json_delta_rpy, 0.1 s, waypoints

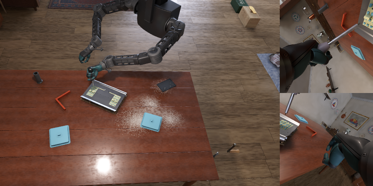R 619 -261 95, 42 0 -91, 91 0 42, 3, tips 17 34 106, 18 60 108, 6 44 74, -10 40 66. L 774 20 235, 86 51 -6, -50 86 6, 0, tips 36 -63 103, 20 -35 70, 6 -33 70, -9 -31 65. Base. Camera 1327 869 1419, -49 -34 -80, -66 75 8

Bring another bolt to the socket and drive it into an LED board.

{"right": {"position": {"x": 0.3, "y": 1.0, "z": -0.2}, "thumb": {"thumb_x": 0.6, "thumb_y": 0.3, "thumb_z": 0.4}, "index": {"index_x": 0.2, "index_y": -0.3, "index_z": 0.3}, "middle": {"middle_x": 0.0, "middle_y": 0.1, "middle_z": -0.8}, "ring": {"ring_x": 0.0, "ring_y": 0.0, "ring_z": 0.1}}, "left": {"position": {"x": 1.7, "y": 7.9, "z": -11.8}, "rotation": {"roll": 0.2, "pitch": -0.1, "yaw": 0.1}, "thumb": {"thumb_x": -1.1, "thumb_y": -0.8, "thumb_z": -0.2}, "index": {"index_x": 1.9, "index_y": -8.9, "index_z": -13.0}, "middle": {"middle_x": -0.5, "middle_y": -14.2, "middle_z": -9.8}, "ring": {"ring_x": -1.6, "ring_y": -12.0, "ring_z": -13.4}}}
